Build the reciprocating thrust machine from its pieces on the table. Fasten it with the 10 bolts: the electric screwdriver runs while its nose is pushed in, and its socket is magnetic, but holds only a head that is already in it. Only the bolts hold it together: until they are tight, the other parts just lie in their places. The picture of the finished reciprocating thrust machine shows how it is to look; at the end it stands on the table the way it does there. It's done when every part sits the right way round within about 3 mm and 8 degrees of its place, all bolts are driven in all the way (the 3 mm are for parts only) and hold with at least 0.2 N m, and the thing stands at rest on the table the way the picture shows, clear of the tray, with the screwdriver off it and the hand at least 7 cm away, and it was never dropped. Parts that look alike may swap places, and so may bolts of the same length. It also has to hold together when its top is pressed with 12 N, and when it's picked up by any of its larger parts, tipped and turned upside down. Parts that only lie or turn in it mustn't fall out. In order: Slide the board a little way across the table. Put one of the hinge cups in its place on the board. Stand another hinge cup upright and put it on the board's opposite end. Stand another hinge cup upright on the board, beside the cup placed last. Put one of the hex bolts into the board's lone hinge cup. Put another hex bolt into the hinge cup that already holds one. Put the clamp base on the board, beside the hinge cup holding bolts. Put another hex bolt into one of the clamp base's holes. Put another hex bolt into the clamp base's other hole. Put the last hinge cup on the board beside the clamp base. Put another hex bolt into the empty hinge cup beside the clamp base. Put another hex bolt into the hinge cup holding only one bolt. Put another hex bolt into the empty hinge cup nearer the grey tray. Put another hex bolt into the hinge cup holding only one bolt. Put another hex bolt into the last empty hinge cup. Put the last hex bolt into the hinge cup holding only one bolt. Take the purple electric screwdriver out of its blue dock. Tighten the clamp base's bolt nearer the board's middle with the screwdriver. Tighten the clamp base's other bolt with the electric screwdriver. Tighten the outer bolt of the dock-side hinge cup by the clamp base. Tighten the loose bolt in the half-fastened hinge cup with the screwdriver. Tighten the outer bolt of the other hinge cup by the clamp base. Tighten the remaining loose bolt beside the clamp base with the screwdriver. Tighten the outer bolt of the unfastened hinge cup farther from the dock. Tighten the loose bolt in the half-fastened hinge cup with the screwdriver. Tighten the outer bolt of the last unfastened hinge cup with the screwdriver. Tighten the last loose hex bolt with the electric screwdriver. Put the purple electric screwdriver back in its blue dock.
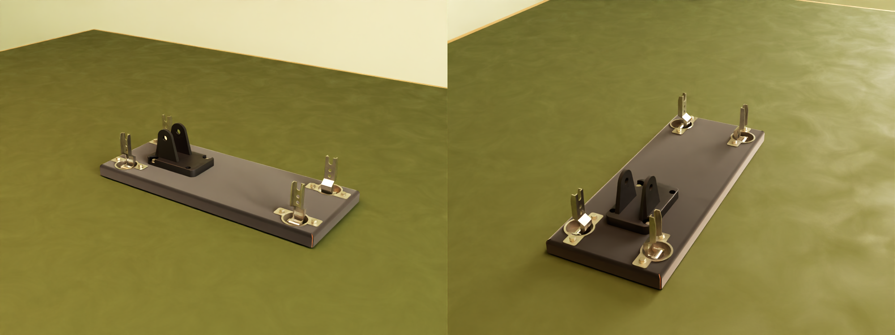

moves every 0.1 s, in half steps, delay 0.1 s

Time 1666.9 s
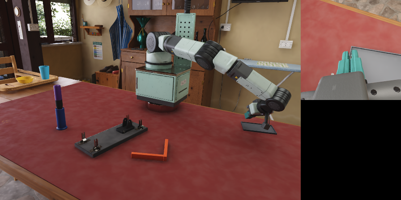C520 R621609502492565576599500510006e565535495

R405496474485516499500
R400496475484518496500
R400496475486518497500
R403496474485518499500e409434487
R401496473485518499500
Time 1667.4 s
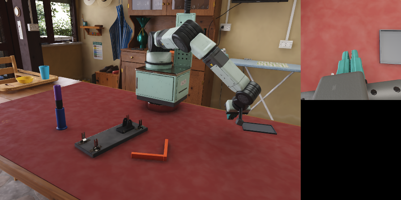C520 R595608496505574567600498494006e538515483

R403496474486516497500
R401496473484518496500
R399494472484518498500
R401494473485518499500
R397494472485518499500
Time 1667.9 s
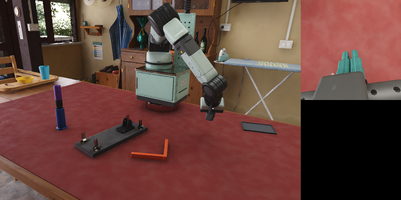C520 R569607488517583554597494478006e513500483

R401494473483518500500
R401494473482518502500
R401494473484518502500
R397494472484518502500e438466534
R401496473486516503500
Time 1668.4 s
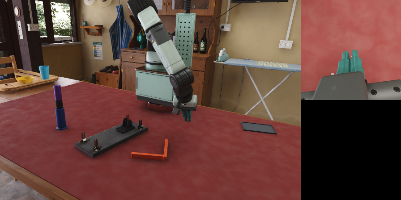C520 R542606481525590537592490462006e492489491

R399496472485516505500
R397494472485518505500
R399494474486518508500
R399494474486518508500
R399494474488516508500
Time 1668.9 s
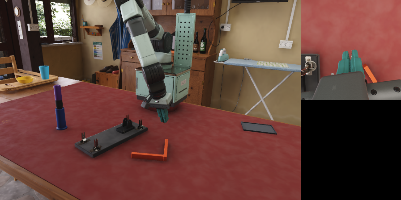C520 R515604474525595520586488450006e477482501

R397496473489516511500
R399496474489516513500e480486524
R398494476489518513500
R396494475491518512500
R395494477493516512500
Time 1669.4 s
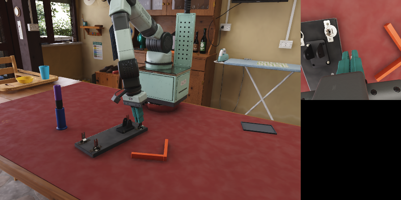C520 R488603467518598507578490438006e469479508

R392496476494516515500
R394496475494516515500
R398496476495516513500
R397496478494516515500
R401498479496516516500
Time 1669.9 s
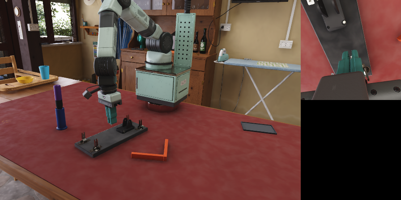C520 R457602460505600500567497426006e462481512

R412500479497516514500e494516493
R434508483498512510500
R456516487497506507500
R474532494499504504500
R484544496
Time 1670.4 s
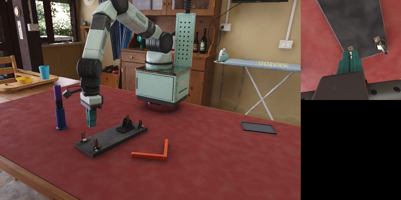C520 R441604456497600498560500420006e460485511

R494546500
R498532499
R500520500
R500514500
R500508500
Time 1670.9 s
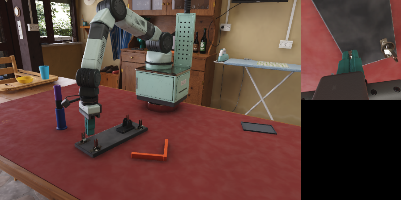C520 R440613456496600498560500420006e458492508

R500504500
R500502500
hold
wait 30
R500504500
R500508500
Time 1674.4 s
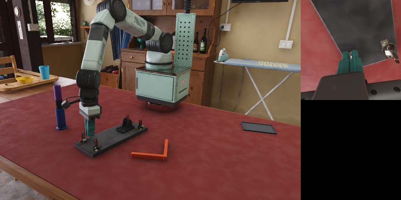C520 R440614456496600498560500420006e458493507

R498510499
R498510499
R500510500
R500508500
R500506500
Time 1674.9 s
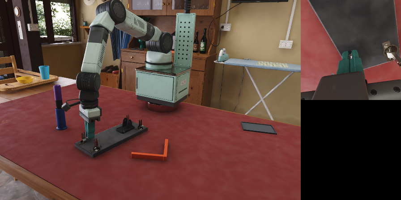C520 R440617456496600498560500420006e458495507

R501504498
R500504500497500501500
R500504500497500503500
R499504502495500507500
R500504500495500509500
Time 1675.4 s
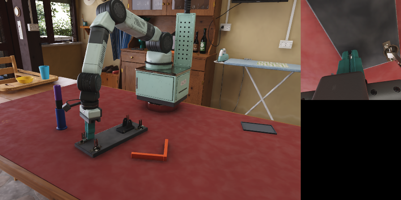C520 R439617456495600496560500420006e458495507

R500504500494500510500
R500502500494500510500
R500500500493496508500
R500502500496492505500
R499504502499488504500
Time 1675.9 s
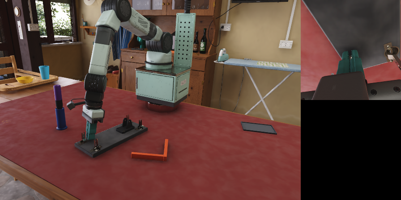C520 R439618456487599489561500421006e464492503

R500504500499484502500
R500504500500478500500
R499506502500474500500
R499506502498478499500
hold
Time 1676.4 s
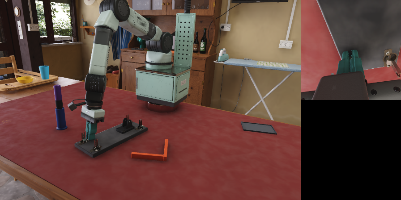C520 R439618456488598486575500434006e462492505

R500500500502506501500
R500500500502510501500
hold
hold
hold
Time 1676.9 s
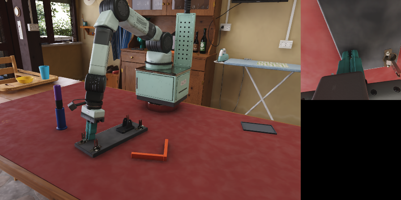C520 R439618456487598487574500432006e462492505

hold
R500500500
hold
hold
hold
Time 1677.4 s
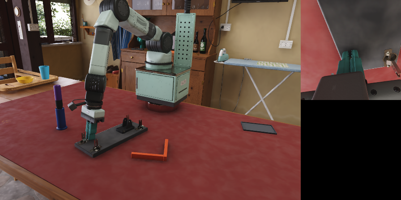C520 R439618456487598487574500432006e462492505

hold
hold
hold
hold
hold
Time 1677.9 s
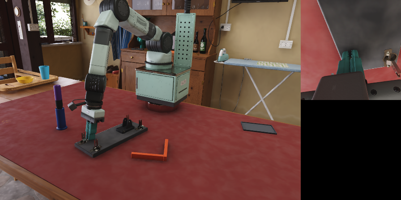C520 R439618456487598487574500432006e462492505

hold
hold
hold
hold
hold
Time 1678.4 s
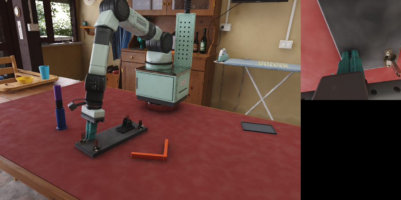C520 R439618456487598487574500432006e462492505

hold
hold
hold
hold
hold
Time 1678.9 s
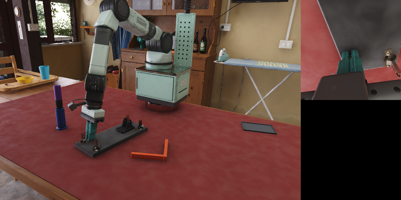C520 R439618456487598487574500432006e462492505

hold
hold
hold
hold
R500500500500500500514
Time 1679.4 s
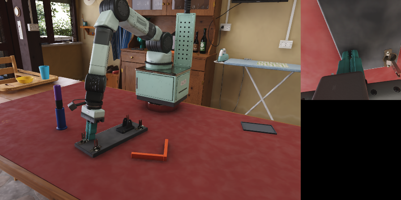C520 R439618456487598487574500432006e462492505

R500500500500500500504
hold
hold
hold
hold
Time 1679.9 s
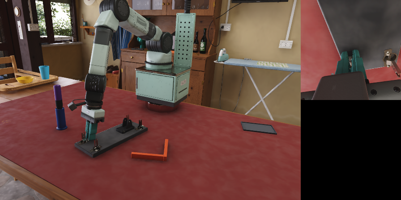C520 R439618456487598487574500432010e462492505

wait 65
R500488500
R502470501
R499450502
R497436503
R485428511501510498500
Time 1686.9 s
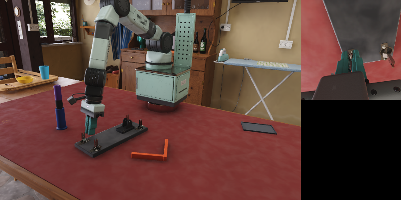C520 R439609456487598487574500432010e462484509

R468430528500528494500
R451428539501542492500
R442430544502548490540
R439428547502550490540
R440430550502550490540
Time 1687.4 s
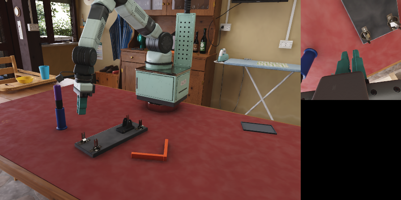C520 R428592465490599491549497413016e459475520

R438430549504550491537
R438428549504550491500
R441430548503550493500
R437428549503552493500
R437430549503550493500
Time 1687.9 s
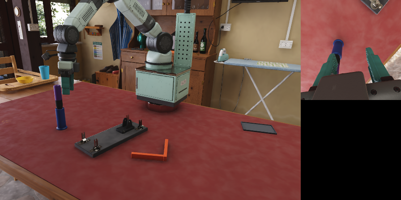C520 R412573478495600497504497400060e457468532

R442434546503548493500
R450446541503544493500
R460462532502536494500
R472484522501524496500
R485508511501510498500
